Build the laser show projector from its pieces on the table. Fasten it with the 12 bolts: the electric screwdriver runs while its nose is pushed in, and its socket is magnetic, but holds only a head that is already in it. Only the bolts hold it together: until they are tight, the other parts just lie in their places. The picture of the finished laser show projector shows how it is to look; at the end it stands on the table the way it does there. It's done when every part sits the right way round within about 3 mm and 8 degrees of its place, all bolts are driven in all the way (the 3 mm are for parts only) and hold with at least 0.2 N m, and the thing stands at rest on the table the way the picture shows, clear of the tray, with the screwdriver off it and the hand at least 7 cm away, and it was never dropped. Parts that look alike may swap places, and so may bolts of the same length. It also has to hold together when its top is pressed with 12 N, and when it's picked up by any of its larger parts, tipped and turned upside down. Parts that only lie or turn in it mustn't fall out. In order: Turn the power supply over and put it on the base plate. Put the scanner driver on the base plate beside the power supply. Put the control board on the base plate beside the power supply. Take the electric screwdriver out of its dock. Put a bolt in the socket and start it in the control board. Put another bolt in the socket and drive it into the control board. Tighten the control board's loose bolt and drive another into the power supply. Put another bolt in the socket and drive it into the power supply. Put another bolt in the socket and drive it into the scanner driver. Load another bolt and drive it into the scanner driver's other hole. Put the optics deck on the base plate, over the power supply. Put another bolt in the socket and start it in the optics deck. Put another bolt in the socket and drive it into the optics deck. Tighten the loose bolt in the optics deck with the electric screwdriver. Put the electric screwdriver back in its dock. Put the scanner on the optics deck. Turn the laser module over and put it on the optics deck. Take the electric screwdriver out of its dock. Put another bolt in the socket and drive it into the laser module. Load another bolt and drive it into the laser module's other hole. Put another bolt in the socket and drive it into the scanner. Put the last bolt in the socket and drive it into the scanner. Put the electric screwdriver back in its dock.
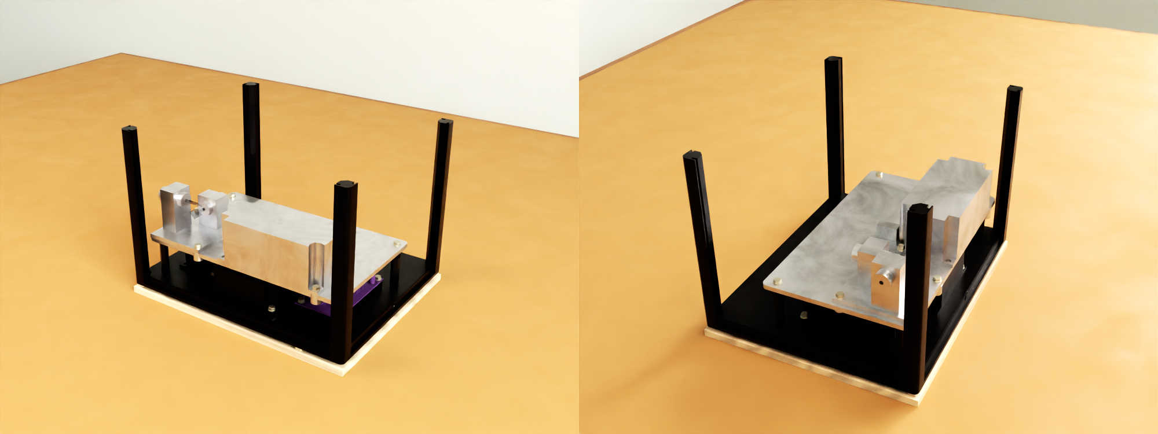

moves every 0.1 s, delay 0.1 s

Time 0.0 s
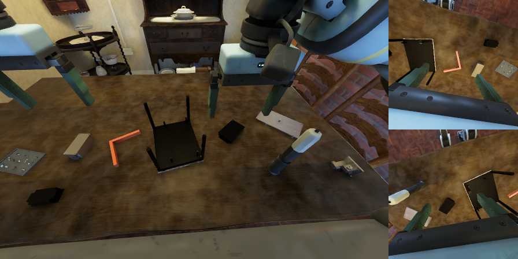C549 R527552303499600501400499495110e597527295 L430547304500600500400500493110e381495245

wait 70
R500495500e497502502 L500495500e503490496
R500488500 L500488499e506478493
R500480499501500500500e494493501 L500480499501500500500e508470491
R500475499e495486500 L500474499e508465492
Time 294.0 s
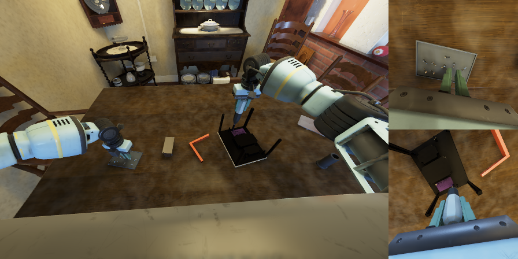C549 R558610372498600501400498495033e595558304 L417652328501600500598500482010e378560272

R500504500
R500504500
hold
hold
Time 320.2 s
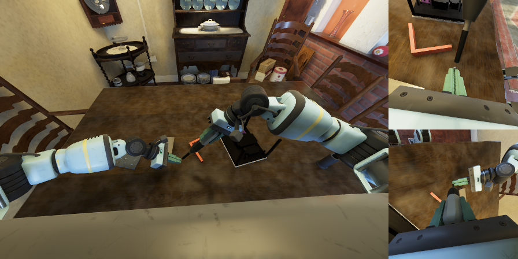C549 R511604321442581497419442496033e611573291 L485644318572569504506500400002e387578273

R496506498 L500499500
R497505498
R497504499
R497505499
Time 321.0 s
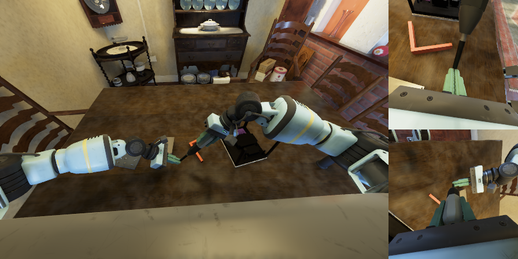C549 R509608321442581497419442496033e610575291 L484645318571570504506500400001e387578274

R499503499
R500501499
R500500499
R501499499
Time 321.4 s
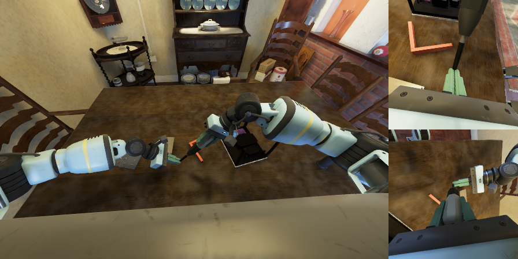C549 R509609320442581497419441496033e610576291 L484645318571570504506499400001e387578274

R501498499
R501498499
hold
hold
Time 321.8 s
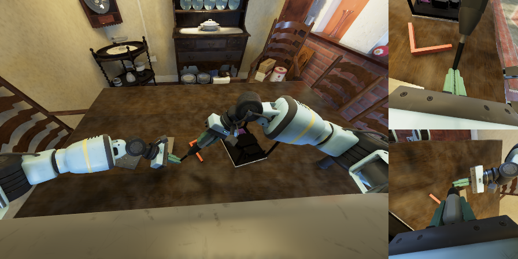C549 R509608320442581498419442496033e610575291 L485644318572569504506500400001e387578274

hold
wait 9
L501500500500500500523
hold
hold
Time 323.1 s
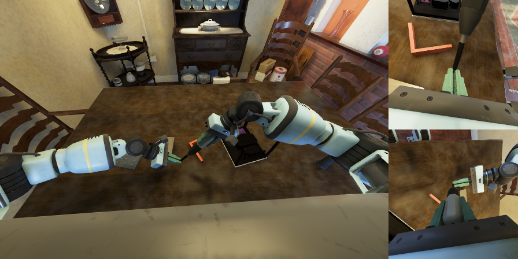C549 R510608320442581497419442496033e610575291 L485644318572570504506500400012e387578274

hold
hold
hold
hold
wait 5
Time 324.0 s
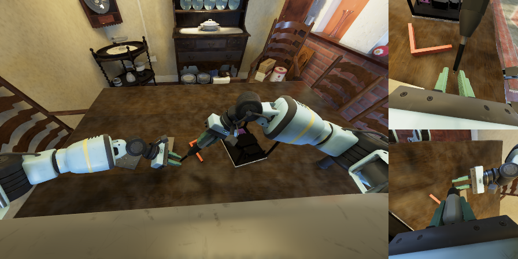C549 R509608320442581497419442496033e610575291 L485644318572569504506500400024e387578274

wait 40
R501497500 L499502499
R503496500 L496504499501501500503
R506493501 L493505501504503501500
R510491501500500499500 L489506502507507503494
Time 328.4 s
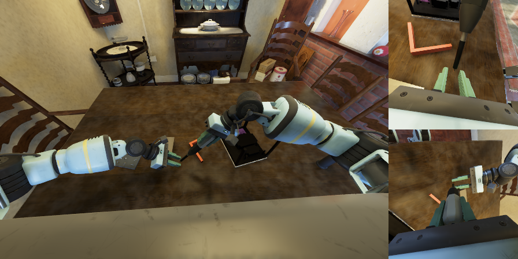C549 R510608320442581497419442496033e610575291 L484645318572569504505500400027e387579273

R514489503500500498500 L483507503512512505500
R518489505500500496500 L478507504516518507492e495494498
R522489508501500494500 L473506505520524510500
R524489510501500493500 L470505506524530511500
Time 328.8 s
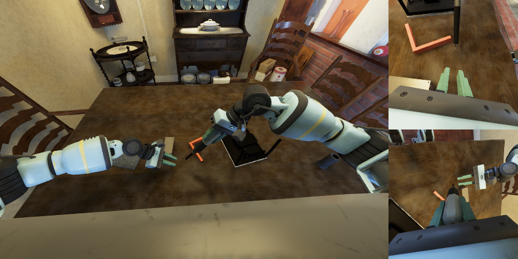C549 R516604322445584497417445496033e613572290 L477648319568574504487517402019e385578272

R527490512501500492500 L467505507526535512500
R529491514501500490500 L465504509527539513497
R531492516501500489500 L465502509526541514507e495487502
R532494517501500489500 L465501509524542514500
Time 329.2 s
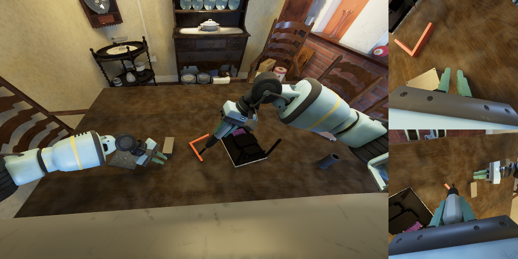C549 R527600327457590498410457495033e616566290 L462650323555583503438543434016e382575271

R532496515501500489500 L465501509522544514500
R530498513501500488500 L466501509519544514497
R530498513501500488500 L466500509517545513507e499489503
R529499513501500489500 L465500509516546513505
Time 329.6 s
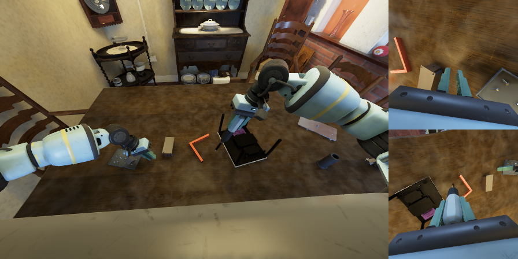C549 R541598334474596499404474494033e617561291 L447651327538592502407538501016e380570271

R529500513501501489500 L465500508514547513500
R526502512500501490500 L465501506511548513500e499491503
R523502511501500492500 L465500508509548513500
R519503508501500493500 L466500510507546512500
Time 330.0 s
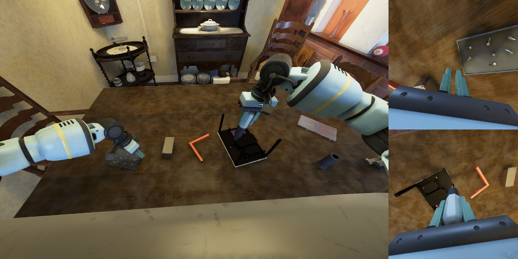C549 R554599339490599500401490495033e617558291 L432651331521598501428514568011e379566272

R514504505500500495500 L471500508504540510500
R509504504500500497500 L476501507502534509503e503494505
R505504502500500498500 L480502506501528507500
R503502500 L485502504501520505496
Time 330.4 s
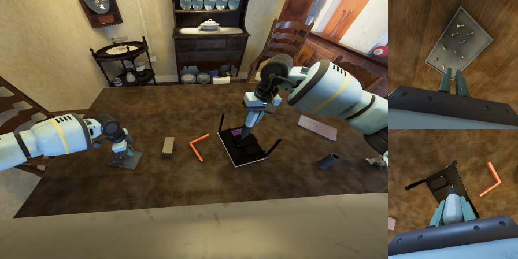C549 R560601342498600501400498494033e617557291 L419651335505600500480501598014e380563274

L491503502501512503500
L496502501500506502500
hold
hold
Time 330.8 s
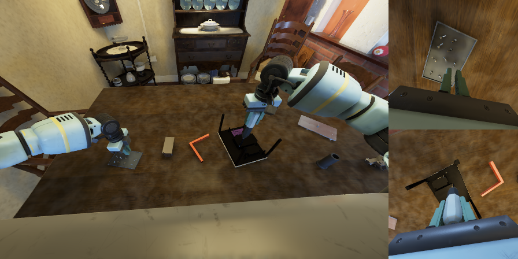C549 R561602342498600501400498495033e618558291 L415652336500600500501500600010e381563274

hold
hold
hold
hold
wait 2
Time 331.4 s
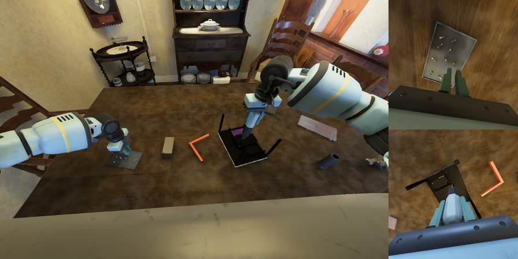C549 R561602342498600501400498495033e618558291 L415652336500600500501500600010e381563274

hold
hold
hold
hold
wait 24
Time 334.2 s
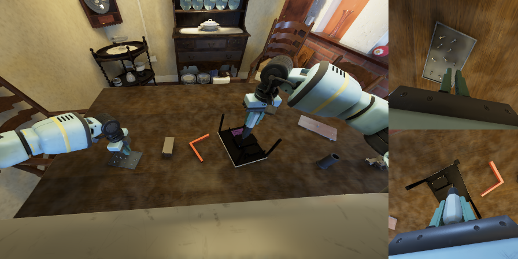C549 R561602342498600501400498495033e618558291 L415652336500600500501500600010e381563274

hold
hold
hold
hold
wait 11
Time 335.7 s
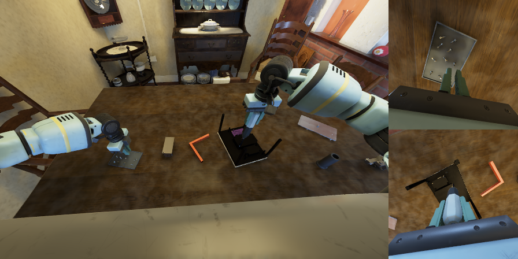C549 R561602342498600501400498495033e618558291 L415652336500600500501500600010e381563274

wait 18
R500500500
R500501500
R500502500
R500503500
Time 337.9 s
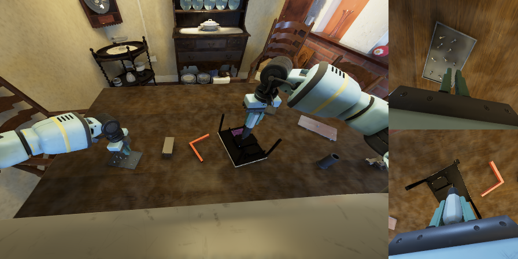C549 R561603342498600501400498495033e618558291 L415652336500600500501500600010e381563274

R501505500
R501505500
R500504500
R500503500
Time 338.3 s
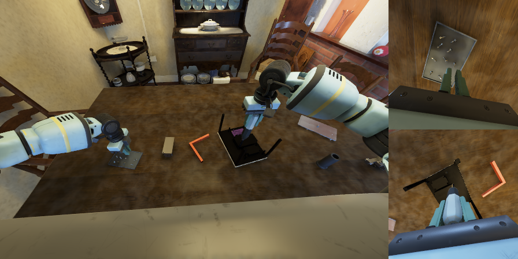C549 R561605342498600501400498495033e618559290 L415652336500600500501500600010e381563274

R500503500
R500503500
R500503500
R500503500
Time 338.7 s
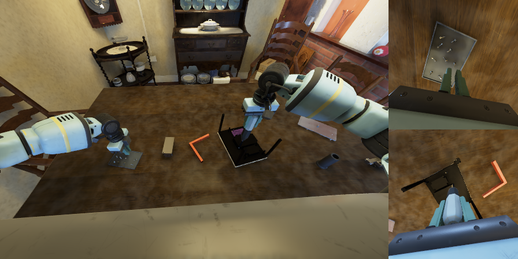C549 R561607342498600501400498495033e618560290 L415652336500600500501500600010e381563274

R501502500
R501502501
R501502500
R500503500
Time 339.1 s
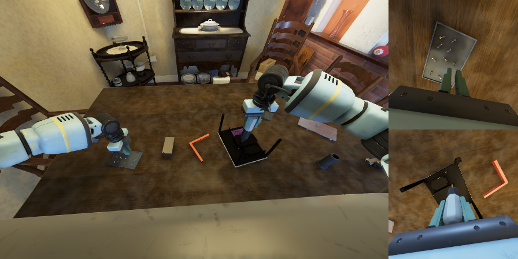C549 R562609343498600501400498495033e618560290 L415652336500600500501500600010e381563274

R500503500
R500503500
R500499500
hold
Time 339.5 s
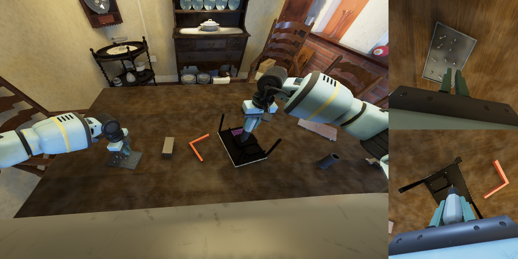C549 R562610343498600501400498495033e618561290 L415652336500600500501500600010e381563275

hold
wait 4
R500498500
R499497500
hold
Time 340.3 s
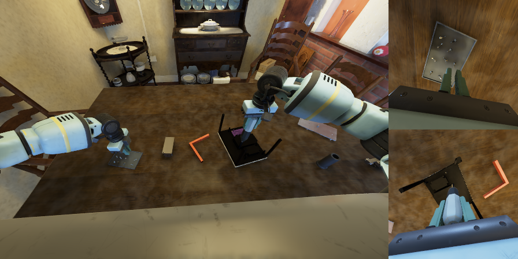C549 R562609342498600501400498495033e618561290 L415652336500600500501500600010e381563274

R499498500
R500501500
R500503500
R500503500
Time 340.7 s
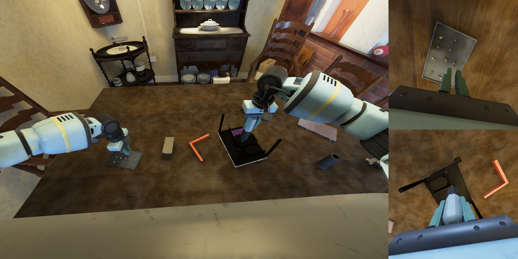C549 R562610343498600501400498495033e618561290 L415652336500600500501500600010e381563274

R500499500
hold
hold
hold
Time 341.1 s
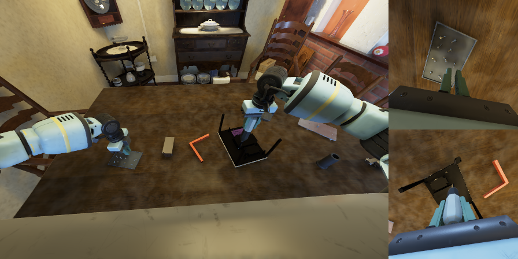C549 R562609343498600501400498495033e618561290 L415652336500600500501500600010e381563274

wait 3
R500498500
R500496501
R500497501
R500499500
R500502500
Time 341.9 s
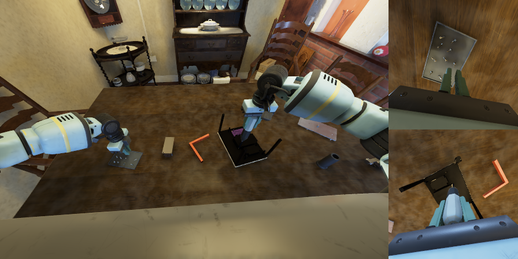C549 R562609343498600501400498495033e617560290 L415652336500600500501500600010e381563274

R501503500
R500504500
R500504500
R500503500
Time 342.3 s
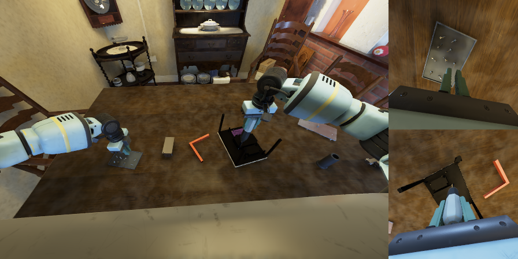C549 R562611343498600501400498495033e618561290 L415652336500600500501500600010e381563274

R500499500
hold
hold
hold
hold
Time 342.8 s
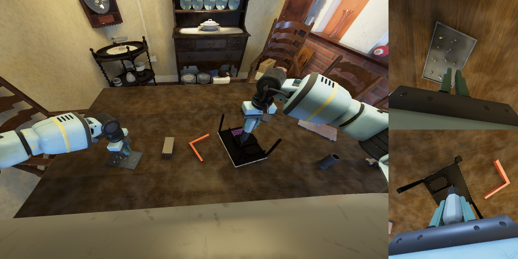C549 R562611343498600501400498495033e617561290 L415652336500600500501500600010e381563274

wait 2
R500500500
R500502500
R500504500
hold
R500504500
R500504500
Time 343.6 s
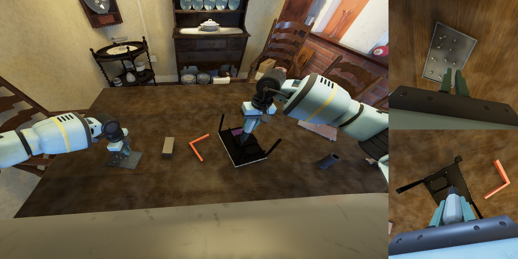C549 R562612343498600501400498495033e617562290 L415652336500600500501500600010e381563275

R500504500
hold
hold
hold
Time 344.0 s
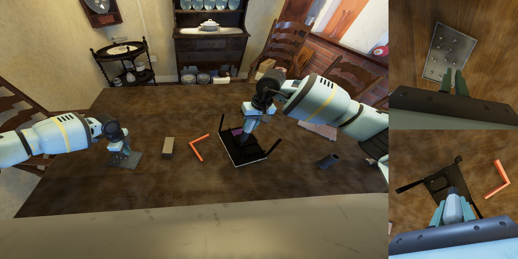C549 R562612343498600501400498495033e617562290 L415652336500600500501500600010e381563275

hold
R500504500 L500500500
L500502500
R500504500 L501506500500501500500
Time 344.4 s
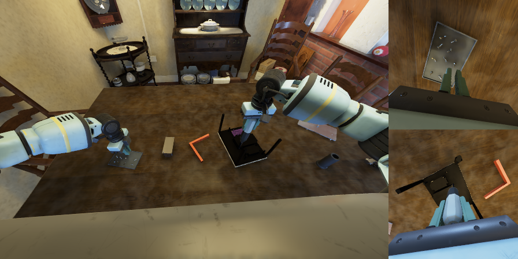C549 R562612343498600501400498495033e617562290 L415652336500600500501500600010e381563275

R500505500 L501509500501502500500
L501510500
L501510500500501500500
L501509501500501500500
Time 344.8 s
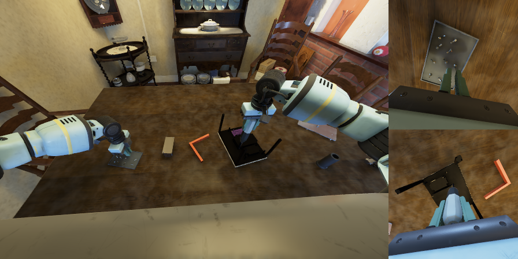C549 R562612343498600501400498495033e617562290 L415655336500600501503499600010e382565275

R500505500 L500507502
L500505501
L500502500
hold
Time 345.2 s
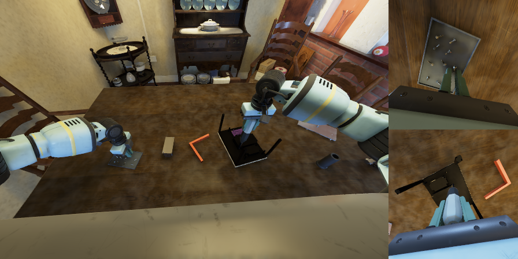C549 R562613343498600501400498495033e617562290 L416659336500600501504499600010e383567275

R500505500 L500500500500500500490
hold
hold
R500505500
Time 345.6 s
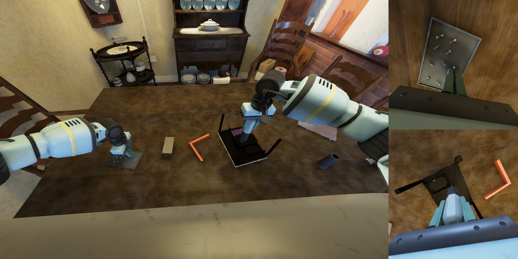C549 R562613343498600501400499495033e617562290 L416659336500600501504499600002e383567275

hold
hold
R500505500
hold
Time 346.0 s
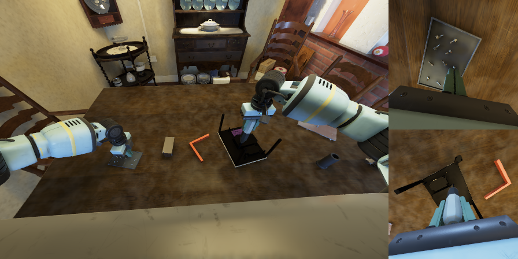C549 R562613343498600501400499495033e617562290 L416659336500600501504499600002e383567275

R500506500
hold
L499497501
L499494501
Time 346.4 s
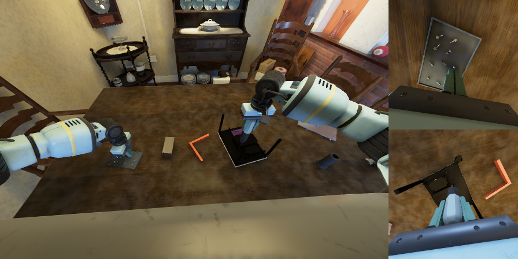C549 R562613343499600501400499495033e617562290 L416659336500600501504499600002e383567275

L499489501
L500485501
L500485501
L500489500
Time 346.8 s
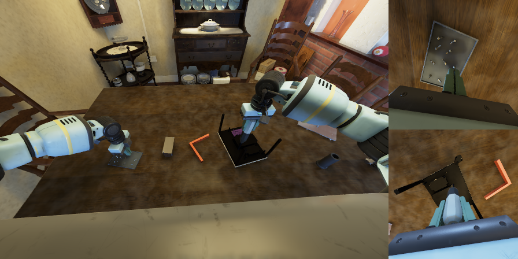C549 R562613343499600501400499495033e617562290 L415654336500600501504499600002e381565275

L500494500
hold
hold
hold
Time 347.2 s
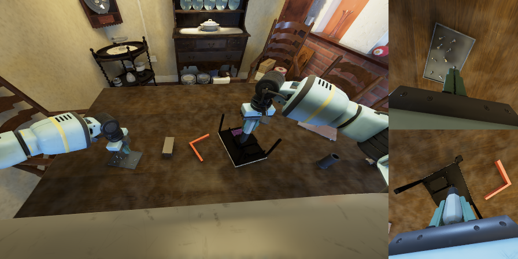C549 R562613343499600501400499494033e617562290 L415651336500600501504499600002e380563274

hold
hold
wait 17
L501500500500499500500
L504500500500496499500
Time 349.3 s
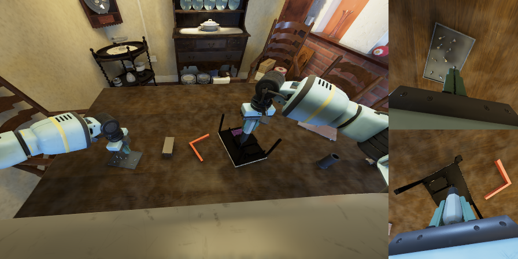C549 R562613343499600501400499495033e617562290 L415651336500600501504499600002e380563274

R501503500 L508499500500491498500
R501501500 L514499499500484496500
R501498500 L519498499499477494500e501500501
R501495499 L524497498498470492500
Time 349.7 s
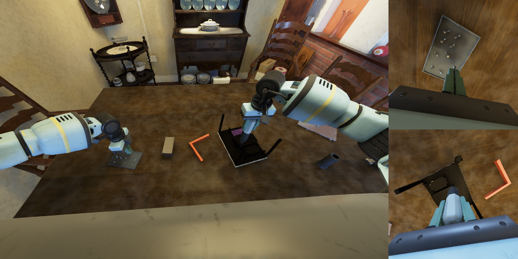C549 R562613343498600501400498494033e618562290 L419651336503600501490499599002e380564274

R501492499 L529495497497463490500
R501485500 L532495495494458489500
R500480500 L534495494492454488500e502504500
R499478500 L534497493490453488500
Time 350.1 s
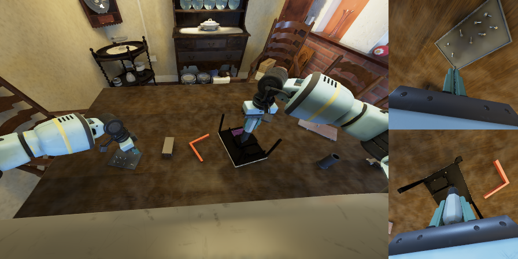C549 R562609343498600501400498495033e618561290 L430648334516599501441509580002e381565273

R499478499 L533498493488454487500
R496478498500500502500 L533498493486455487500e501507499
R492480496500500503500 L533496493484455487500
R487482493500500505500 L533496492482455487500
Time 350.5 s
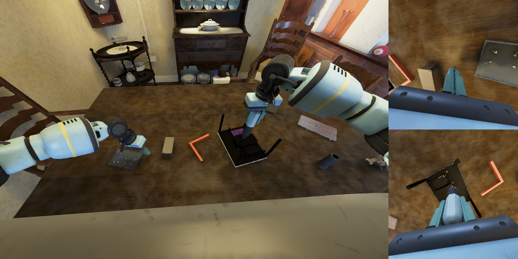C549 R561600342497600501400497495033e618557291 L445648331533594501408532521002e381568273

R481485490500500508500 L533497490481457487500
R476490488499500510500 L534498489479458487500e503507499
R473494486499500511500 L535499489476458487500
R470496486500500512500 L537500488474459487500
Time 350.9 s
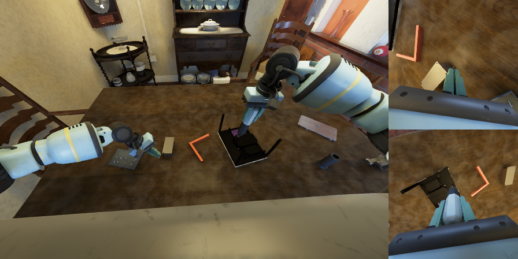C549 R554594338487599500401487495033e618557291 L459646327550587503425545451002e382571273

R469498485499500513500 L537500487474462487500
R468498483499500513500 L534498487474466487500e505509501
R468499483499500513500 L529497489476471489500
R467500483499500513500 L524496491480476491500
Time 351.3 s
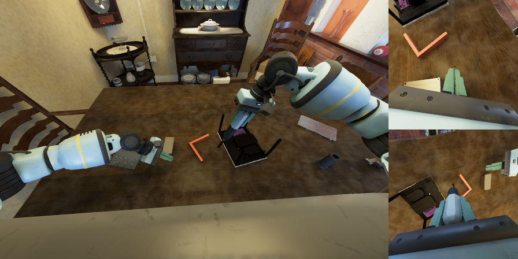C549 R540593332468595500405468495033e618560290 L475646321564577503474525407002e385576273

R468502485499500513500 L519497492484482493500
R469505486499500512500 L512499495489488495500
R471507488499500511500 L508500497493493497500
R475508490500500508500
